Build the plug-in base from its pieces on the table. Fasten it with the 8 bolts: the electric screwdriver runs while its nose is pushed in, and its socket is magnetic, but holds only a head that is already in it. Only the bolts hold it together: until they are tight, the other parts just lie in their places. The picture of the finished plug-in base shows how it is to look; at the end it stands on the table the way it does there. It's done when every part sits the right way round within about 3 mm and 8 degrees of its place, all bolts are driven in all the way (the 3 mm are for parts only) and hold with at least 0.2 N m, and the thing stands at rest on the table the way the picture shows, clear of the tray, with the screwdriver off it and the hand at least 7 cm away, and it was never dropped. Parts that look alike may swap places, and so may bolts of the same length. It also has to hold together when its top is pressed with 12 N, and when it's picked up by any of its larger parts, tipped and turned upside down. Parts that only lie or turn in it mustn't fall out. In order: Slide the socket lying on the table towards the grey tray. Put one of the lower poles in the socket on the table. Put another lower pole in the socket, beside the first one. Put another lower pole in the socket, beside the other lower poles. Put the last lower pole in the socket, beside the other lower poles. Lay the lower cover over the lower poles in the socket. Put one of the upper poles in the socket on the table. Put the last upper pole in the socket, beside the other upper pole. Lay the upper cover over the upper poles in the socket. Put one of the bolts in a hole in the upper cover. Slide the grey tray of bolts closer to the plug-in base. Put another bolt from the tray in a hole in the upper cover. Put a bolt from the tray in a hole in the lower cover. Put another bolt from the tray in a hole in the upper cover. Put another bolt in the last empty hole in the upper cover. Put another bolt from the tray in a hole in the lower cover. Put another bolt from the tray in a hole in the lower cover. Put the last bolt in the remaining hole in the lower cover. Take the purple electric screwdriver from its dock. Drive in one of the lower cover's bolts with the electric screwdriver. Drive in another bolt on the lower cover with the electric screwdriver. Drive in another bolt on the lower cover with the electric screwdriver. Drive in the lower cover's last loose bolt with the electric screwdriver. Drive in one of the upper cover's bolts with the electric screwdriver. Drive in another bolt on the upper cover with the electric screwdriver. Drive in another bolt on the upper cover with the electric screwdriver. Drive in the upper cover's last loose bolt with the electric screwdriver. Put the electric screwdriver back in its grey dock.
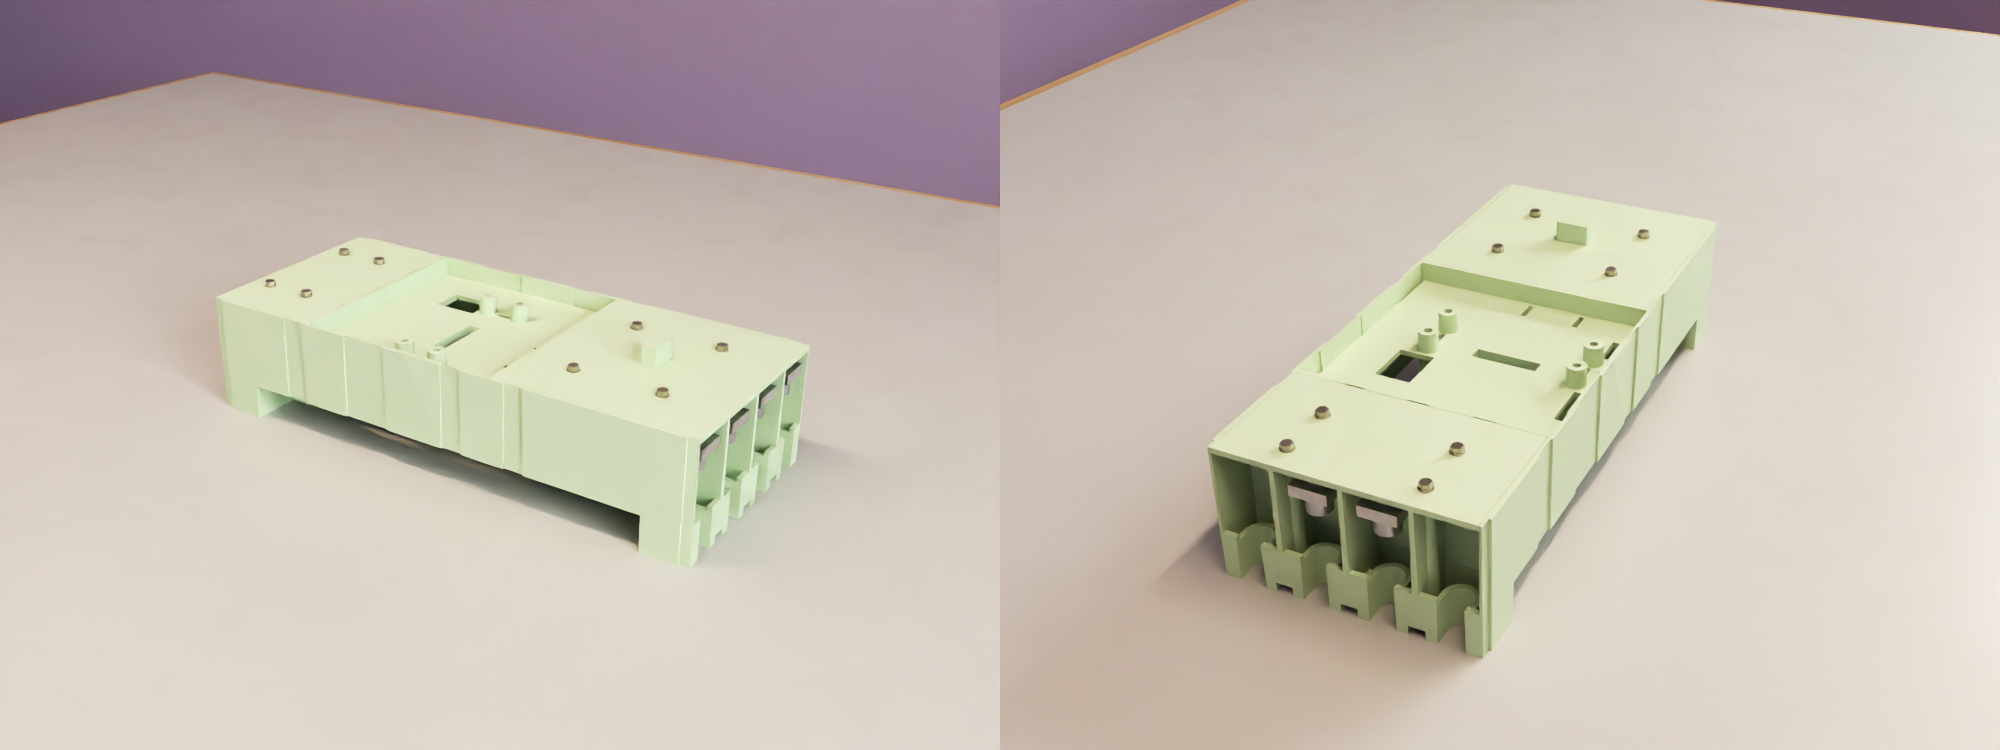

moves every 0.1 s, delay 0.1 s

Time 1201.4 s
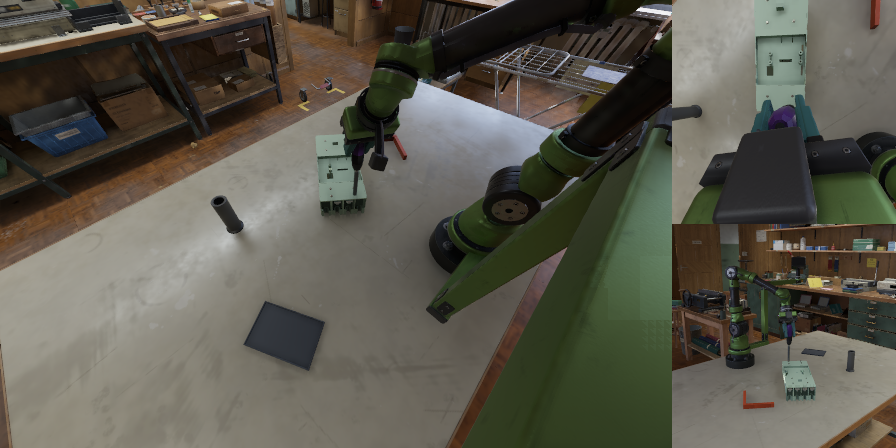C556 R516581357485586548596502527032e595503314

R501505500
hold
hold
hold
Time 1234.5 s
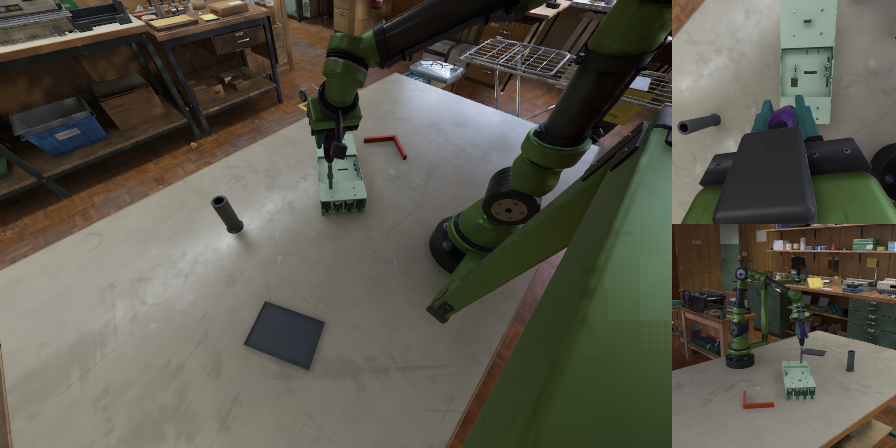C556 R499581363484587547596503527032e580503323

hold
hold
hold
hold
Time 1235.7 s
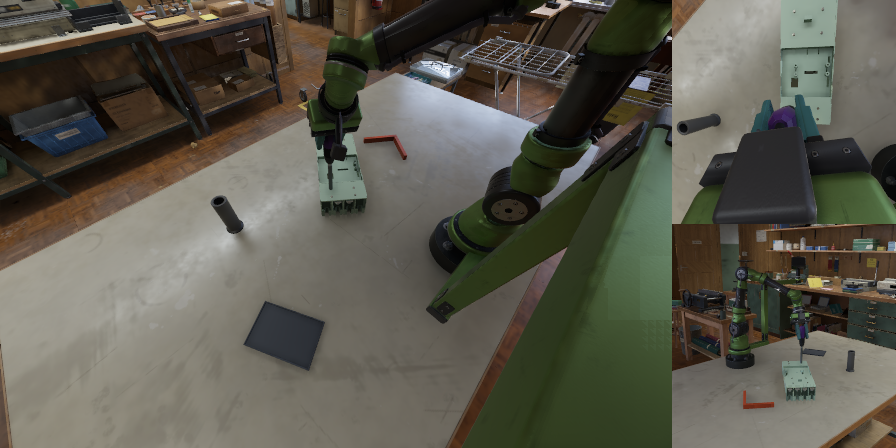C556 R499581363484586547596503527032e579503323

hold
hold
hold
hold
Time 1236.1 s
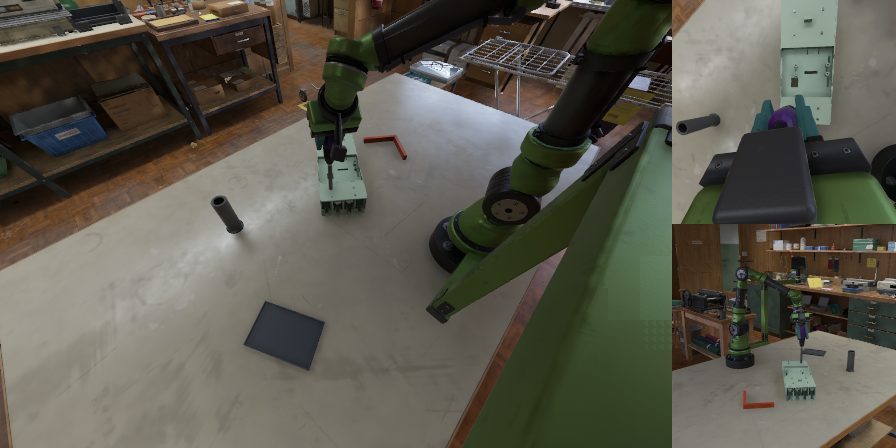C556 R499582363484586548596503527032e579503323

hold
hold
hold
hold
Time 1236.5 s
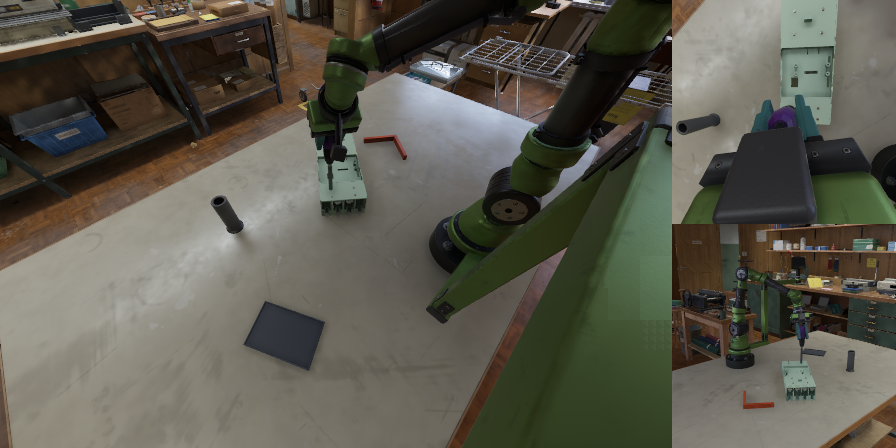C556 R499582363484586548596503527032e579503323

hold
hold
hold
hold
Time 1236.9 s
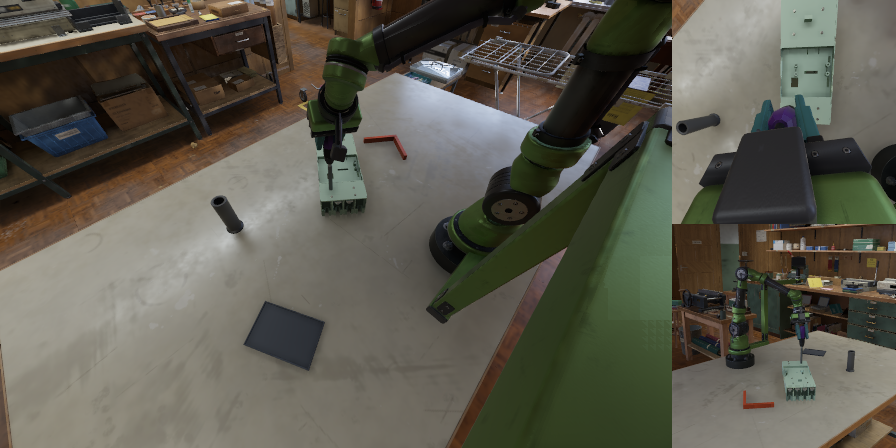C556 R499582363484586548596503527032e579503323

hold
hold
hold
hold
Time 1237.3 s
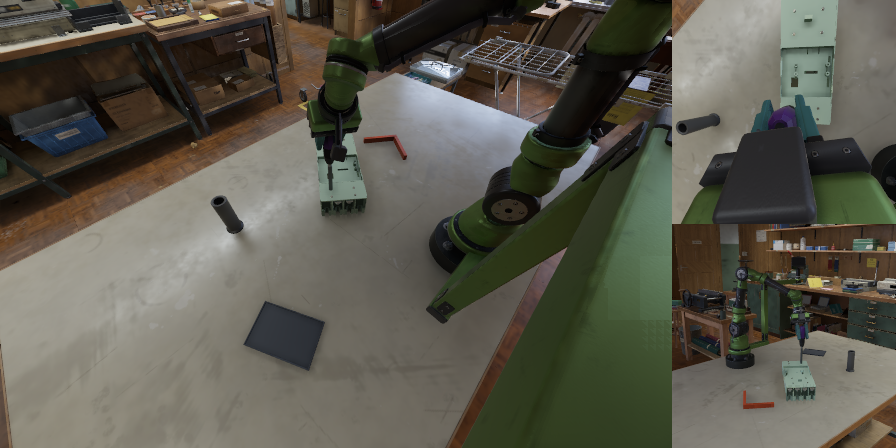C556 R499582363484586547596503527032e579503323

hold
hold
hold
hold
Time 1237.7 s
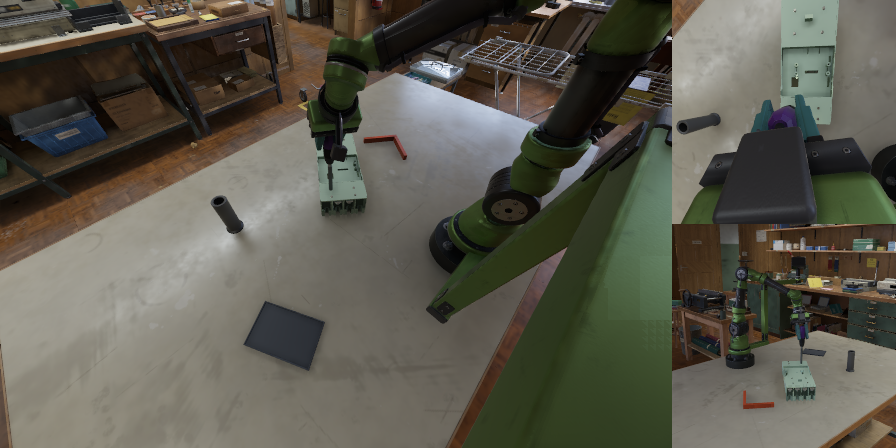C556 R499582363483587547596504527032e579503323

hold
hold
hold
hold
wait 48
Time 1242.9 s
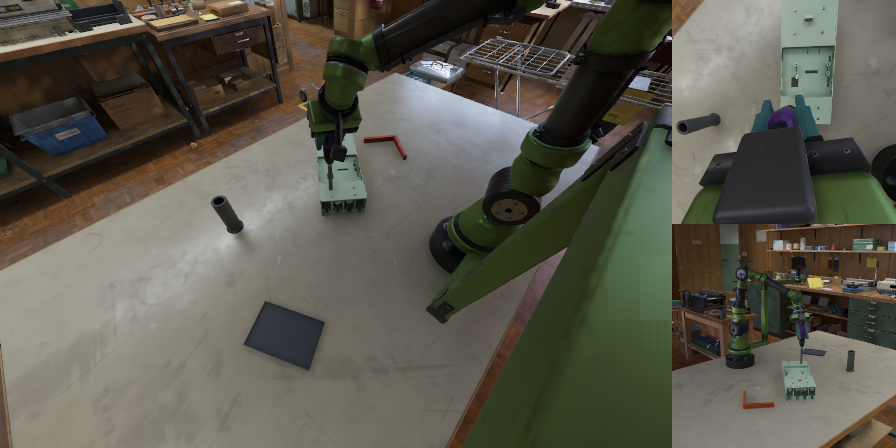C556 R499582363483587547596504527032e579503323

hold
hold
hold
hold
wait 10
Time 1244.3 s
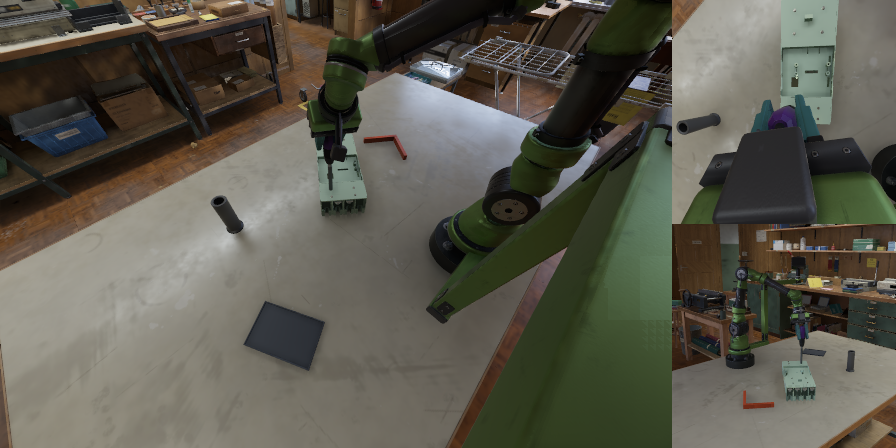C556 R499582363483587547596504527032e579503323

hold
hold
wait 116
R501503500
R501502500
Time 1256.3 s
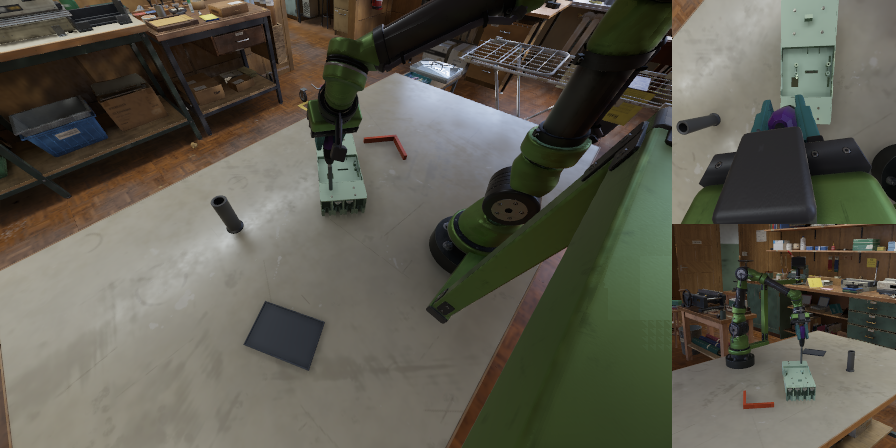C556 R499582363483587547596504527032e579503323

R500501500
R500499500
R500497500
R501495500
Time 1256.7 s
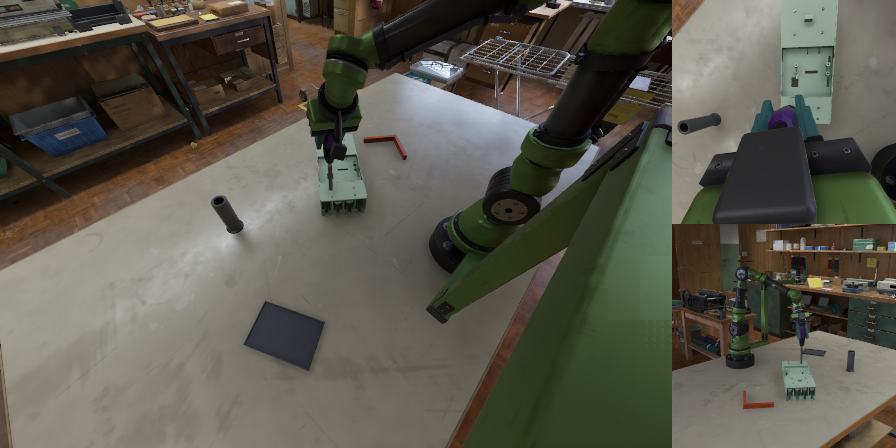C556 R499581363483587547596504527032e580503323

R500492500
R500491500
R499487499
R496480498500498500500
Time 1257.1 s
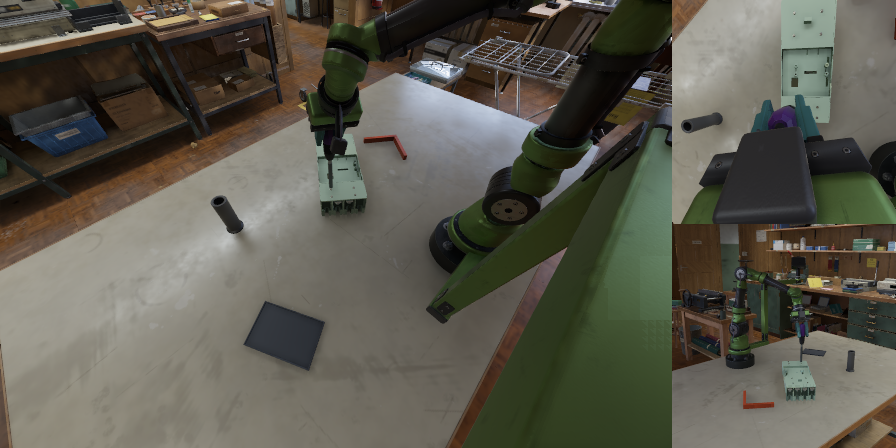C556 R499578363484587547596504527032e580503322

R487478497499495500500
R475481496499491499500
R465487493499488499500
R459492489499485499500
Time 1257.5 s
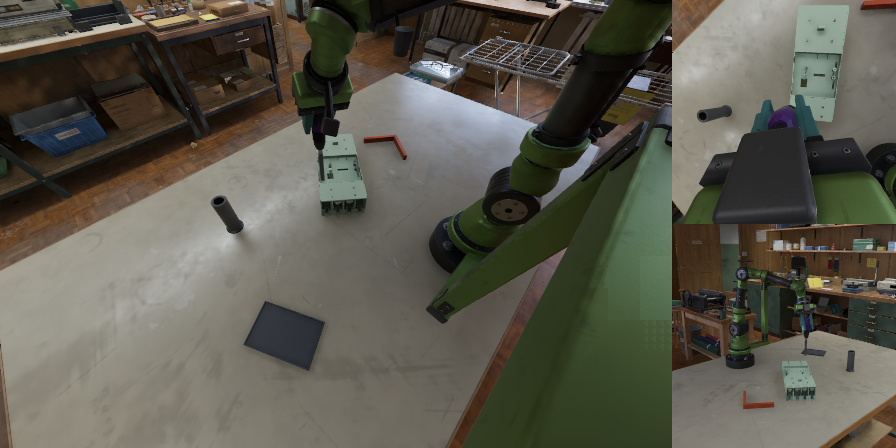C556 R491570361480588544593503536032e579503323

R456495487498484500500
R454495487499484500500
R454494487499483501500
R454494485499483501500
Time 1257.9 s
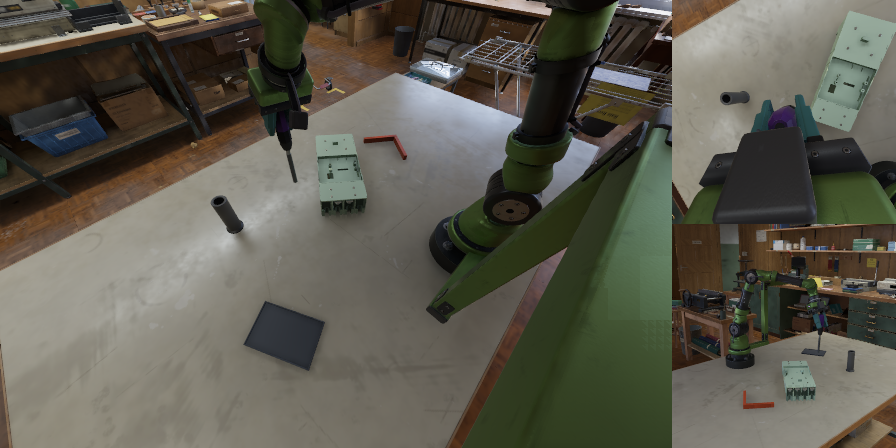C556 R471567356472589536582503557032e567506329

R454494485500484501500
R453494485501484502500
R453494484501483502500
R453494484501483502500
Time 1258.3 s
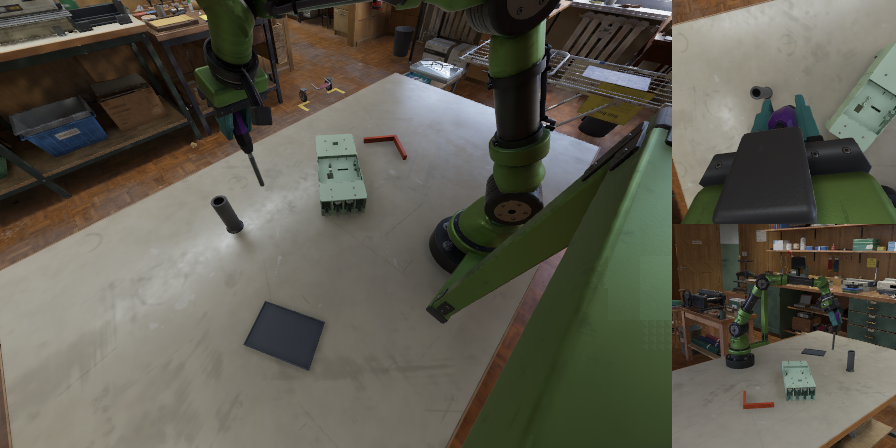C556 R451565349462588528565504576032e552513333

R455495484502484503500
R458495482502485503500
R466499484501488502500
R478505489501493502500
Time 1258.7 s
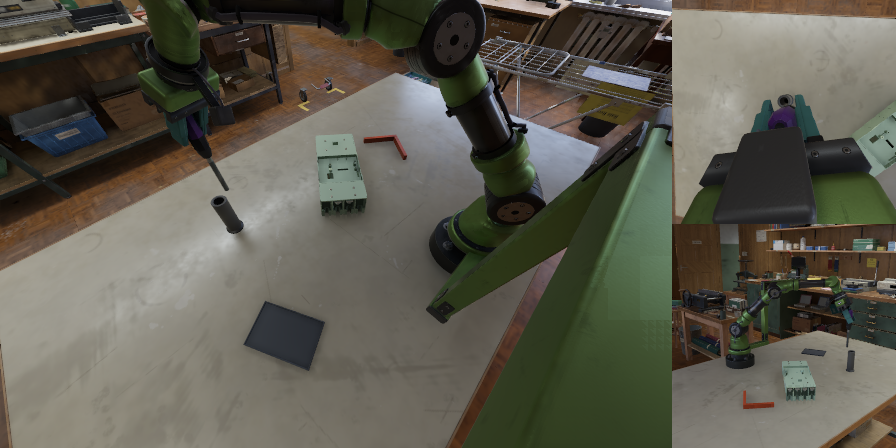C556 R432563342455587520546504589032e537524333

R488508494501496502500
R496507498
R500506500
R500502500
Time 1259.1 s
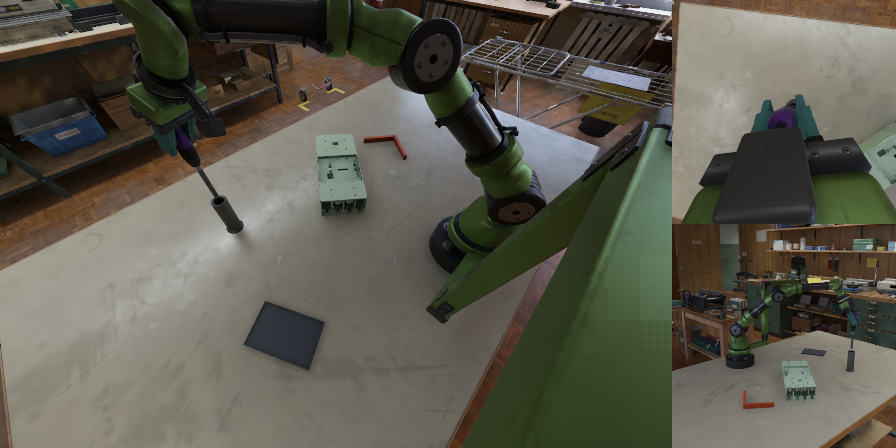C556 R428567340452586518541504591032e532529332

hold
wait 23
R500500500
R500504500
R501510500
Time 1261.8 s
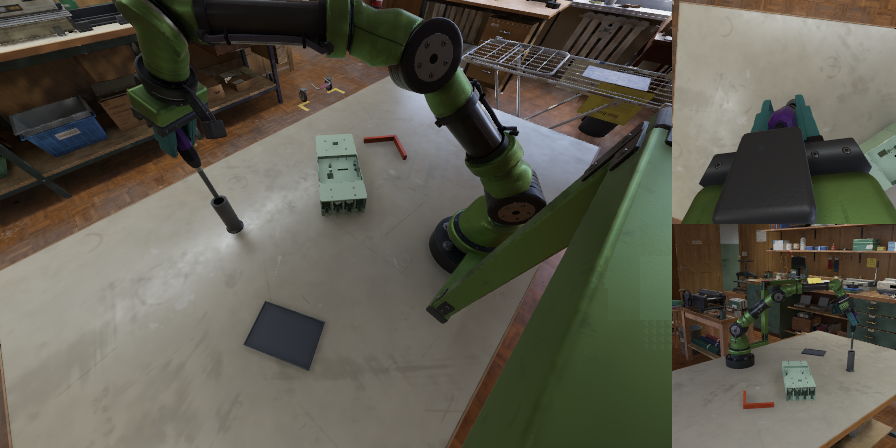C556 R428567340452586518541504591032e532529332

R501518500
R501524500
R501528500
R501528500
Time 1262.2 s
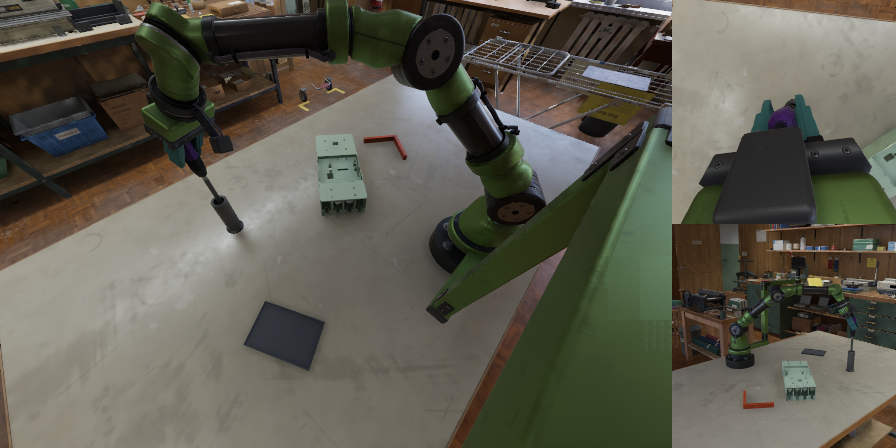C556 R428575340452586518541504591032e533528334

R501526500
R500522500
R499520501e497505506
R499517501
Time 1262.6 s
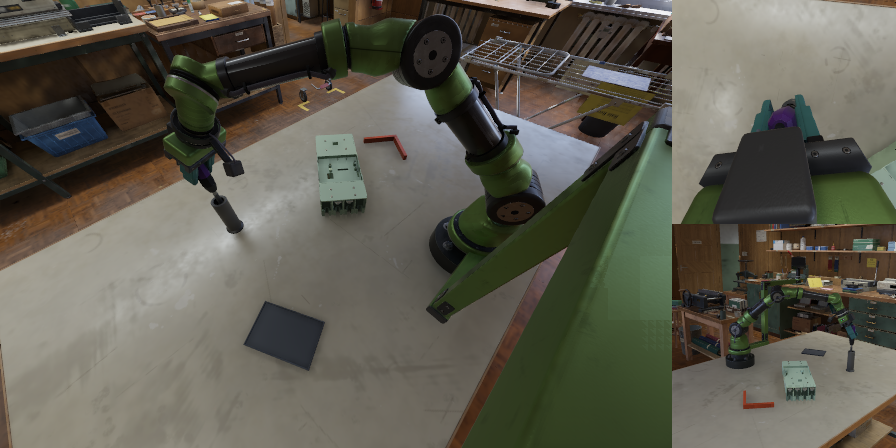C556 R428586340452586518541504591032e533529335

R500513500
R500507500
R500503500
hold
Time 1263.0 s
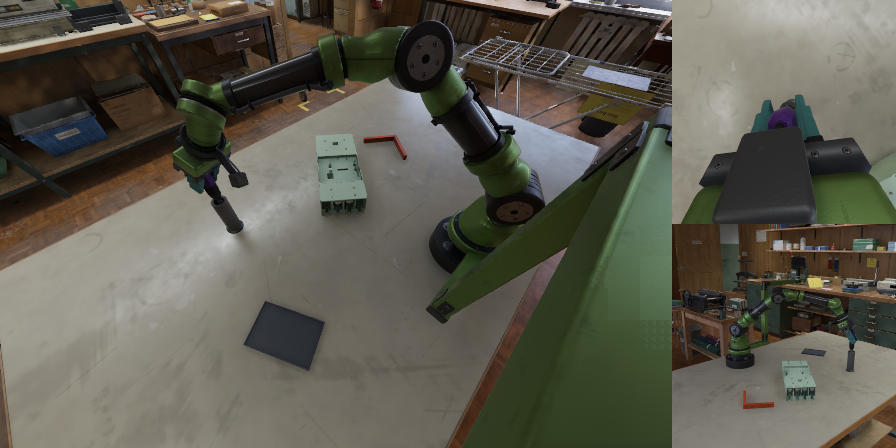C556 R428592340452586518541504591032e532530336

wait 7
R500500500
R500502500
R500504499
R501505499
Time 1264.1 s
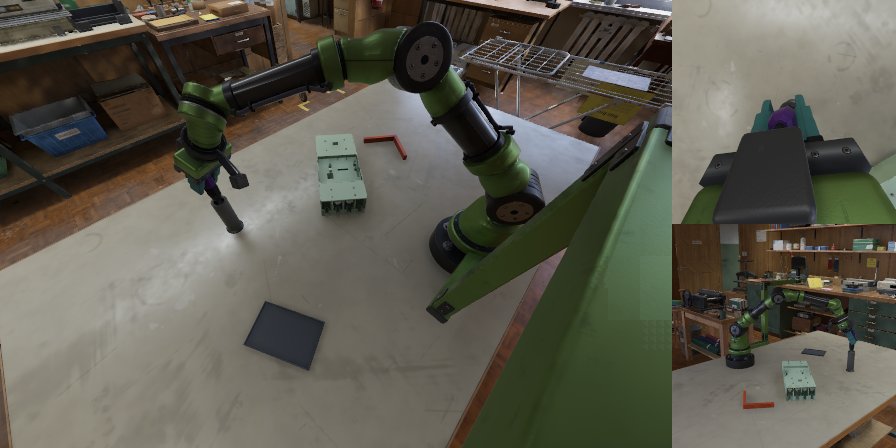C556 R428593340452586518541504591032e532530336

R501505499
R500505499
R500506499
R500505499
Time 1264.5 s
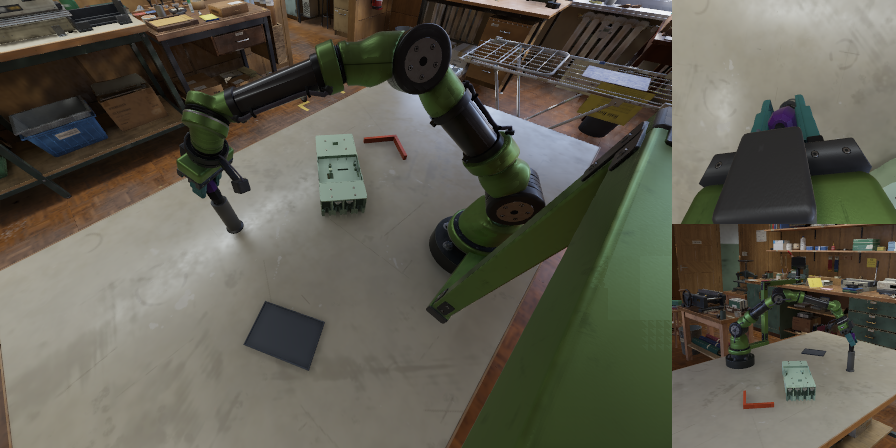C556 R428596339452586518541504591032e531531336

R500505499
R500504499
R501503499
R501503499499500499500
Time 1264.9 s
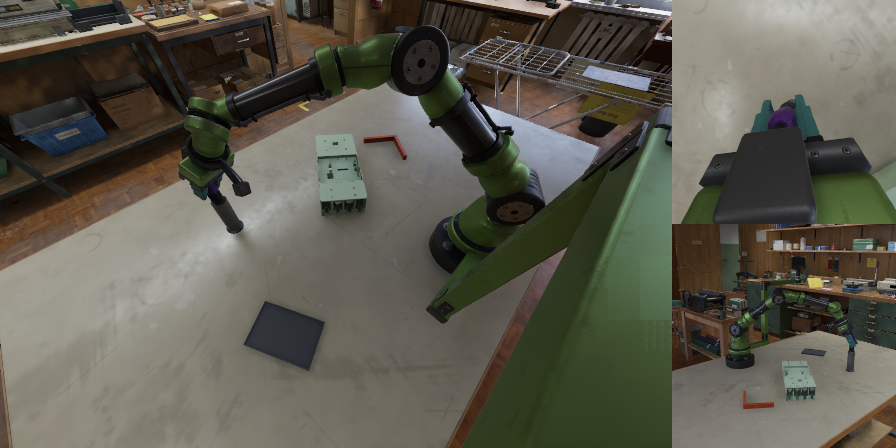C556 R428597339452585519541504591032e531531336

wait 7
R501503499499500499522
hold
hold
hold
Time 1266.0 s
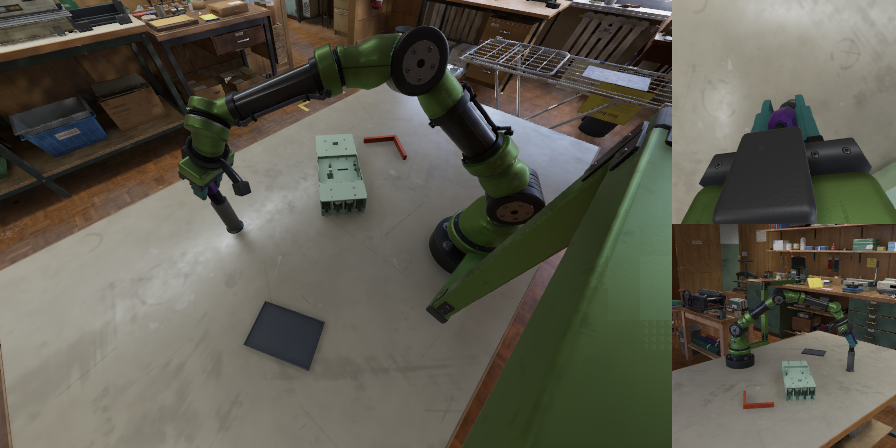C556 R428597339452586518541504591032e531531336

R500500500500500500500
R500500500
hold
R501499500
R502496500
